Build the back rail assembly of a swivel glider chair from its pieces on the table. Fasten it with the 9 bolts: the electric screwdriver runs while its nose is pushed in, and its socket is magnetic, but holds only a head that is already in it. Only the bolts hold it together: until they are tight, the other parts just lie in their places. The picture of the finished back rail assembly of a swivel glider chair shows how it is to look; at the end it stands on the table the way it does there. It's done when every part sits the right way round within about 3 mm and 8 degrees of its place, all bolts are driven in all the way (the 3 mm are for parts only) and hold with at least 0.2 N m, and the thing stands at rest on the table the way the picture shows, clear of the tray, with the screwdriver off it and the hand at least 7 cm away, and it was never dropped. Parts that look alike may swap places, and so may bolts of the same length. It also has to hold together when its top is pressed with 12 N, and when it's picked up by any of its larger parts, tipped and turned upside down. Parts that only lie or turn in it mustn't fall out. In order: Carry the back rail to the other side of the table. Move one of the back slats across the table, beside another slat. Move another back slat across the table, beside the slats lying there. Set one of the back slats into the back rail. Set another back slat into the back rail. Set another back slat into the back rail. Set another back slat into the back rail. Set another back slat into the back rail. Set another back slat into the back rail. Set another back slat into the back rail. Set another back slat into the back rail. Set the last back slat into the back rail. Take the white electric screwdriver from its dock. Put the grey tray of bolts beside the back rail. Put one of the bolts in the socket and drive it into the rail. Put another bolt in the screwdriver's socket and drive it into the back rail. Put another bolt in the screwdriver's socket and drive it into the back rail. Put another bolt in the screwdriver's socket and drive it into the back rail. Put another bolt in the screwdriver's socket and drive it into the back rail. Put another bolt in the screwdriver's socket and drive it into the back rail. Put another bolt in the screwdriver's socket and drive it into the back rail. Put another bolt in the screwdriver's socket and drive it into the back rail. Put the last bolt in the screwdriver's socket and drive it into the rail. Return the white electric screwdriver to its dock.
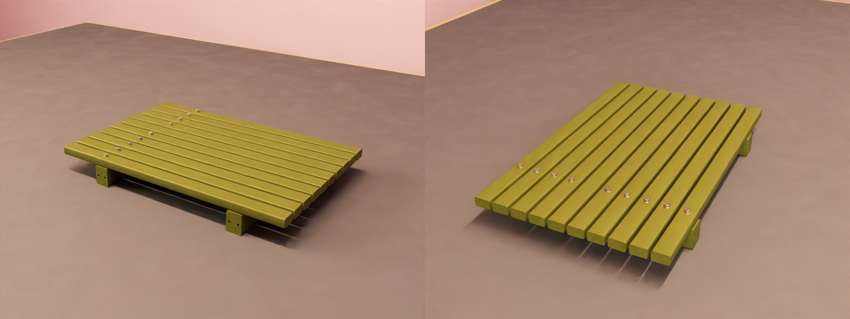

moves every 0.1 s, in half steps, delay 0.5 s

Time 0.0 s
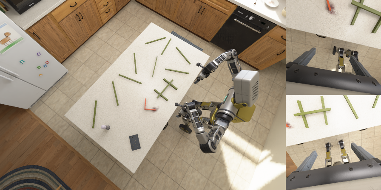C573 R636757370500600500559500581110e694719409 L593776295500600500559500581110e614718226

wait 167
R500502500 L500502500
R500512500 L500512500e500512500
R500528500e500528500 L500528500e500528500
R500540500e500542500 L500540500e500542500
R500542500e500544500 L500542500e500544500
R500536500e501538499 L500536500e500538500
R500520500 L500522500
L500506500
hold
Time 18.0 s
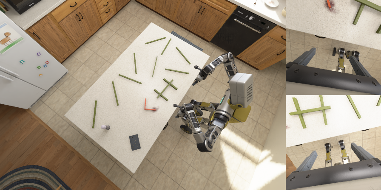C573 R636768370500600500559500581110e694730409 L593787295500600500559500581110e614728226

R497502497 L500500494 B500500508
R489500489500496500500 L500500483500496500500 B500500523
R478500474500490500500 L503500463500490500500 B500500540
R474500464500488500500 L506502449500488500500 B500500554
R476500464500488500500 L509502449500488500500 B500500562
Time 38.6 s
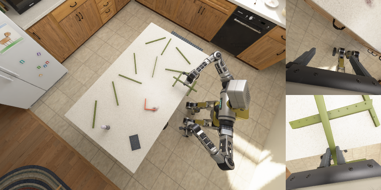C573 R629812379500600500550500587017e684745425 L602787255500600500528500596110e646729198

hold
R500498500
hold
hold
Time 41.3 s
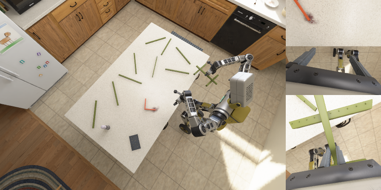C573 R695810408501600500578499562017e766749419 L595787326500600500578500563110e603723255

L504500504 B500500415
R504498499 L503500503501502501500 B500500415
B500500416
B500500416
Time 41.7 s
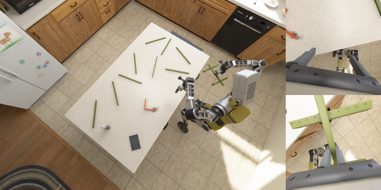C573 R726810408501600499593499537017e801750395 L607787359501600500593499538110e594722292

B500500416
R499498501 B500500417
R496498501 L499500499 B500500419
R496498501 L494500497500498500500 B500500421
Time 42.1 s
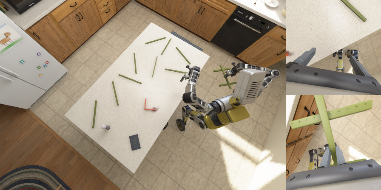C573 R751810401501600500599499515017e818751375 L623787381500600500599500514110e595722316

R494498503 L493500496 B500500423
R496498504 L493500496500498500500 B500500426
R494498506500498500500 L492500497500498500500 B500500429
R493498507500496500500 L492500497500498500500 B500500432
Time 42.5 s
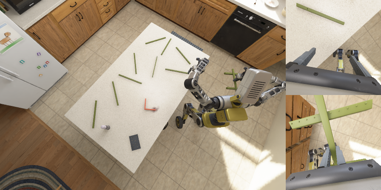C573 R777810386500600500599500486017e835751338 L650787403500600500599500485110e605722352

R494498508 L489500497500496500500 B500500435
R494500508499496501500 L489500497 B500500439
R493498510 L486500497500498500500 B500500443
R494498511499496499500 L484500498500496500500 B500500448
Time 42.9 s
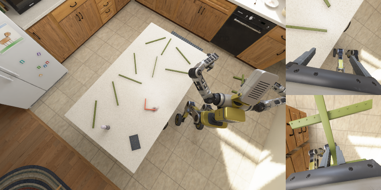C573 R794810369500600499593500463017e840750310 L673787414500600500593500464110e618722374

R493498513499496499500 L484500498 B500500452
R491498514500496500500 L483500497500496500500 B500500457
R494498514500496500500 L482500498500496500500 B500500462
R494498514500496500500e500488517 L480500500500496500500 B500500467
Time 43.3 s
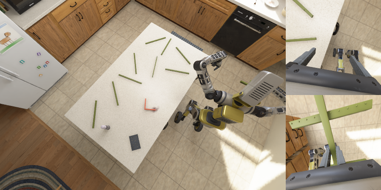C573 R803810355500600499587500450017e840750293 L691787418500600500587500450110e628723386

R493498515499496501500 L480500500499494499500 B500500473
R493498515499496501500 L480500500499494499500 B500500478
R493498518500494500500 L480500500500496500500 B500500484
R493498518500494500500 L480500500501496501500 B500500489
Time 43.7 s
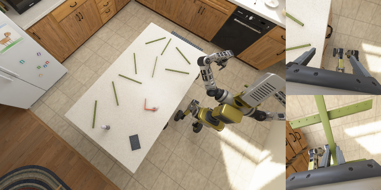C573 R809810342500600499579499439017e836748275 L706787420500600500579500439110e640724398

R494498517500496500500 L479500501500494500500
R494498517500496500500 L479500501
R494498514500496500500 L483500500500496500500
R497498508 L490500498
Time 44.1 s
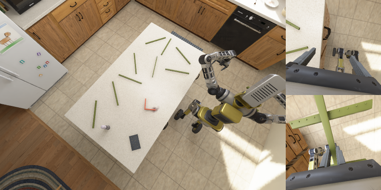C573 R811810338500600499576500435017e834746271 L711787420500600499577499436110e642726402

hold
R499498501
L499500501
hold
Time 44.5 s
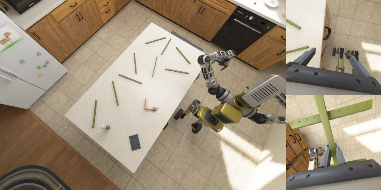C573 R810810341500600499578500437017e834745274 L708787420500600499578499437110e639728401

hold
hold
hold
hold
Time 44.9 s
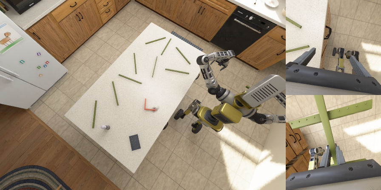C573 R810810341500600499578500438017e834745274 L708787420500600500579500438110e638728401

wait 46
L496502501500496500460
L479512504501480499460
L459522509504464499460
L445526512504452499486
L438530513506444497500
L433534515507440499500
